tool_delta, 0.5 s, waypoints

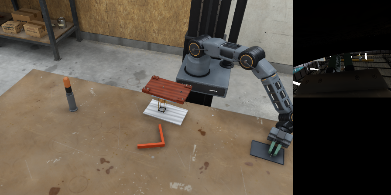R 584 946 727, -54 45 -71, 80 0 -60, 13. Base. Camera 979, 0 65 76, 100 0 0

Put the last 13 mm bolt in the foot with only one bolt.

R506499503500500500487 B500500500
